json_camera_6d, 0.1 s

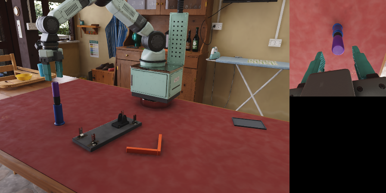R -414 -92 970, -2 95 32, -36 30 -89, 60. Camera 1240, 2 -94 -33
{"arm": {"position": [-0.414, -0.092, 0.970], "rotation": [0.934, 0.132, -0.331, -0.356, 0.297, -0.886], "gripper": 0.060}}

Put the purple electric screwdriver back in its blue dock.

{"done": true}
